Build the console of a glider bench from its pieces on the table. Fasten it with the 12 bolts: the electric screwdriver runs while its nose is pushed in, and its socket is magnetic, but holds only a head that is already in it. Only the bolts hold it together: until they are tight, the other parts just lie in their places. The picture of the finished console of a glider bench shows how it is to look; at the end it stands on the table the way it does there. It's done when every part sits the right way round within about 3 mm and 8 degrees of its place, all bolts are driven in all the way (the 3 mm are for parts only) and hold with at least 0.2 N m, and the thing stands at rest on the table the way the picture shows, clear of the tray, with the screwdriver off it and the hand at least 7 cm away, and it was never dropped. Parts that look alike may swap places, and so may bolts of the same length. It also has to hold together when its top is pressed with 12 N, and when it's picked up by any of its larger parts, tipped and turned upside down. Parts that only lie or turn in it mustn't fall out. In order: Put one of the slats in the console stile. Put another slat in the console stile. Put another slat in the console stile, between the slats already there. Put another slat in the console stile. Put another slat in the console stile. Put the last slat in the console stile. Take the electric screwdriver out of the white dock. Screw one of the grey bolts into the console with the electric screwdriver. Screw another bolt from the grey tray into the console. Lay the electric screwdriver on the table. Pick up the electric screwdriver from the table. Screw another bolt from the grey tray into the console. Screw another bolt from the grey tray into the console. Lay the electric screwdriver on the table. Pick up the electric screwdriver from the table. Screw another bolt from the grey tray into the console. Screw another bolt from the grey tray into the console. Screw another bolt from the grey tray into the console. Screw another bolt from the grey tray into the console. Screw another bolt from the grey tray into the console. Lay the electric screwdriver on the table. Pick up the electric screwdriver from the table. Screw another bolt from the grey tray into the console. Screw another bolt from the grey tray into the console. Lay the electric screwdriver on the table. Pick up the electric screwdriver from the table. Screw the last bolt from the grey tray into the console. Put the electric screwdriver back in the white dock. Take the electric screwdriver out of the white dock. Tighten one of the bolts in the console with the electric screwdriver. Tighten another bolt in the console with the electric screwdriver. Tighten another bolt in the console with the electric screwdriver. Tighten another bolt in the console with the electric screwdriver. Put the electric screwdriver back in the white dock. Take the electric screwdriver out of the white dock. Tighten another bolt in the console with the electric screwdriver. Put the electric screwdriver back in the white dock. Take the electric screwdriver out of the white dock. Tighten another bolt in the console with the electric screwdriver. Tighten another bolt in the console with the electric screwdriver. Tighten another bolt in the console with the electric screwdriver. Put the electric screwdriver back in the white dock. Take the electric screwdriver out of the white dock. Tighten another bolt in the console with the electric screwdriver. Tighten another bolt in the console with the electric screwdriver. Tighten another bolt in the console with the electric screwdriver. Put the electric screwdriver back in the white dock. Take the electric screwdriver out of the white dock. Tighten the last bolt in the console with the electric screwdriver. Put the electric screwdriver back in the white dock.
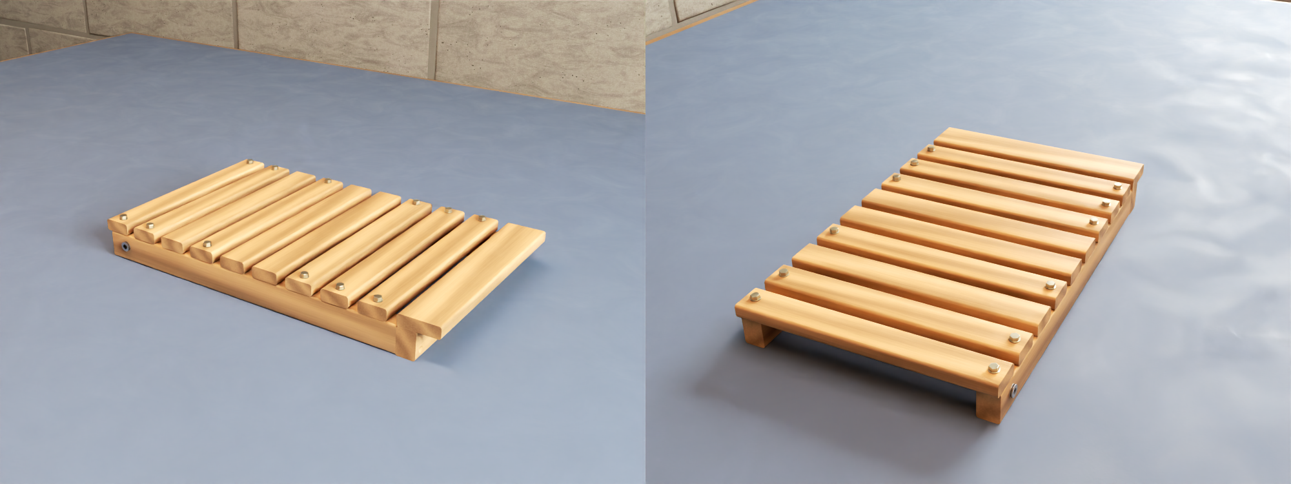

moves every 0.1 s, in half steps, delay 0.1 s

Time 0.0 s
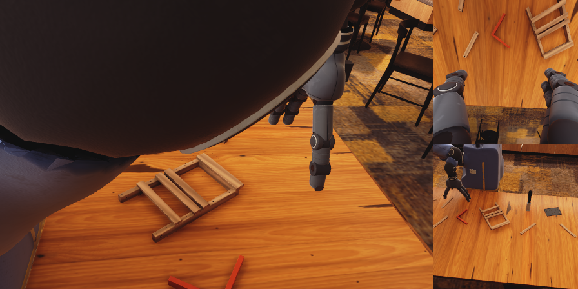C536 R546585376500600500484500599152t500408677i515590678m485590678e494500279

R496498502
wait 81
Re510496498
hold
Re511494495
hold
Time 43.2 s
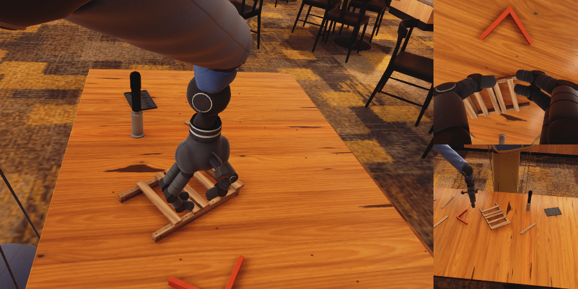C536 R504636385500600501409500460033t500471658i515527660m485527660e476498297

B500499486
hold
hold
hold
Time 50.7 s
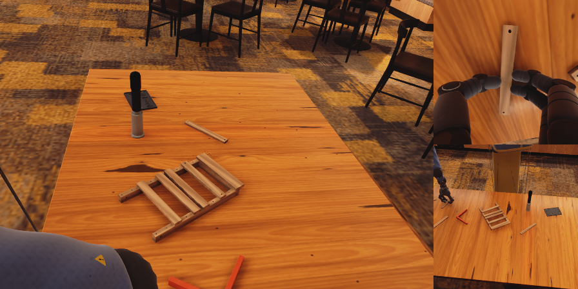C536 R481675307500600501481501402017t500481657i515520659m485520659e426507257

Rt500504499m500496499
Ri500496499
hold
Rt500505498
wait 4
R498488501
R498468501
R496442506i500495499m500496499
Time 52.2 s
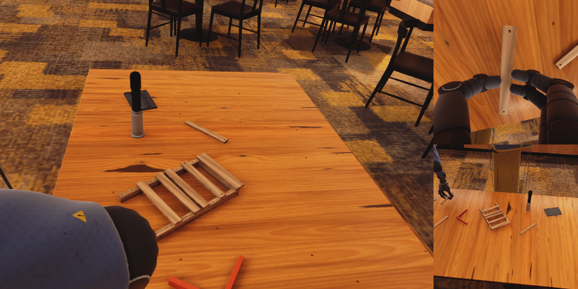C536 R480658313501600500477500403016t500481658i515519660m485519660e418505253

R483492607499522503500
R483498607499524503500
R482498606501524502500
R480498606500522500500
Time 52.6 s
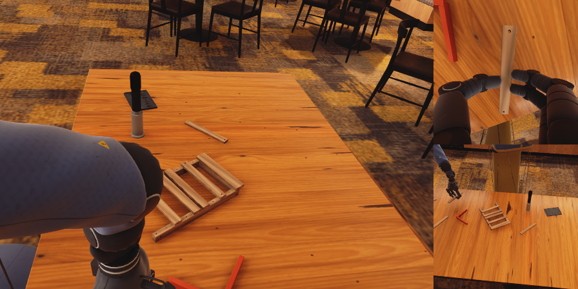C536 R476656335500600499460500408016t500481658i515519660m485519660e433507261

R476498608500522500500
R476498608503522501500
R480498606502524499500
R480498606500524500500
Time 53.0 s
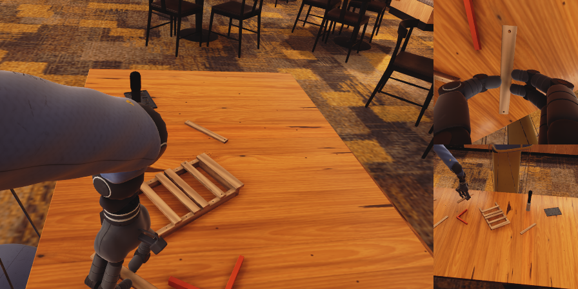C536 R472656356500600500447500415016t500481658i515519660m485519660e446510269

R480496606501522502500
R480496606501522502500e584524580
R480498606500522500500
R480498606500520500500
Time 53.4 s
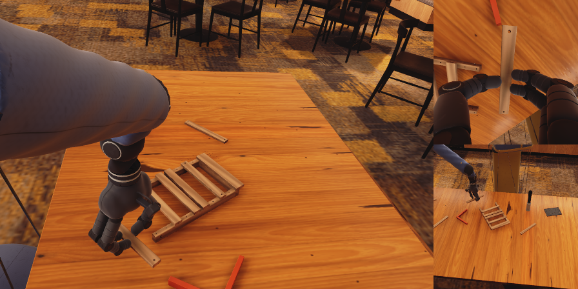C536 R468657382500600500431500427016t500481658i515519660m485519660e470518291

R481508599500512500500
R482518580500506500500
R488514553
R492510527
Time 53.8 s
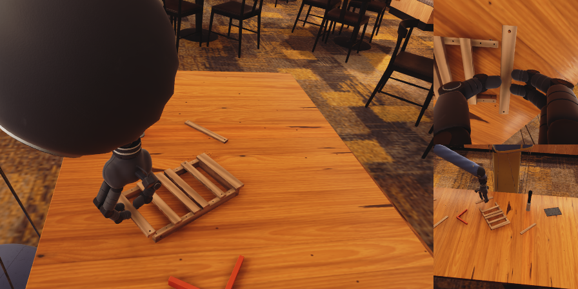C536 R465659401500600500425500434016t500481658i515519660m485519660e483523309

R494502511
hold
R498496501
hold
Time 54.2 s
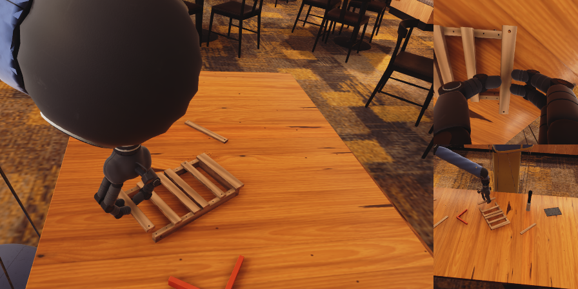C536 R464661404500600500425500434016t500481658i515519660m485519660e484524311

hold
hold
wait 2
Rm500496499
hold
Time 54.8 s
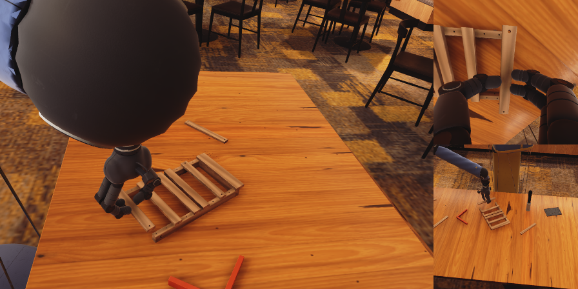C536 R464661404500600500425500434016t500481658i515519660m485519660e484524310

hold
hold
Ri500495497
hold
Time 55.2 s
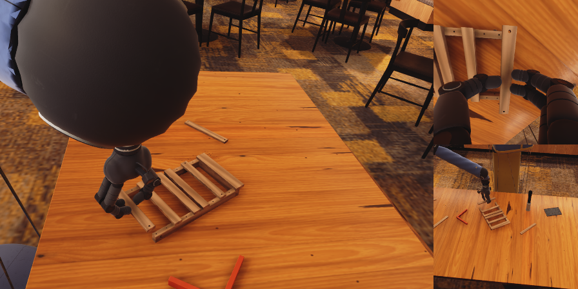C536 R464661404500600500425500434016t500481658i515519660m485519660e484524310

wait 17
Rm500495498
R499498503
R503506507
R508516514i500495498
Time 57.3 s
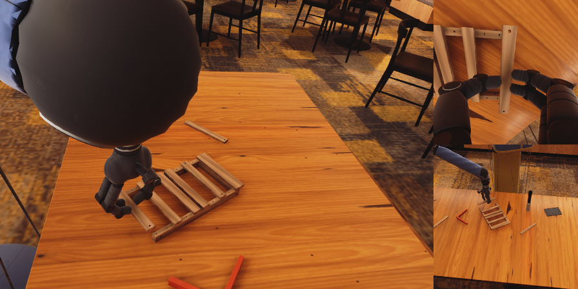C536 R465661404500600500425500434015t500481658i515519660m485519660e485524311

R513522516
R513524516
R507522510
R502516504
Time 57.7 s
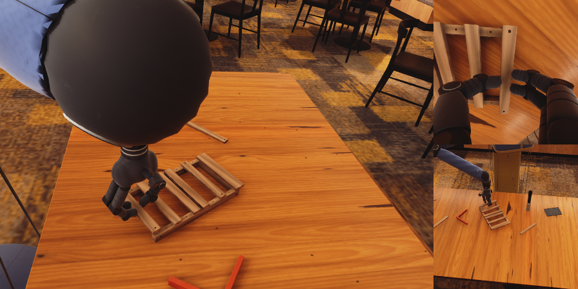C536 R467666407499600500425499434015t500481658i515519660m485519660e486526315

R497506499
hold
hold
hold
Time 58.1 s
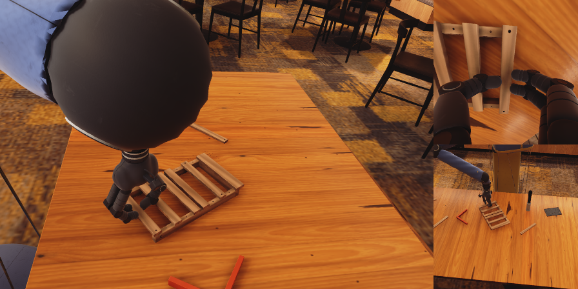C536 R468668407500600500425500434015t500481658i515519660m485519660e486528315

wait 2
R498500501
R496502502
R496502502
R498500501m500496498
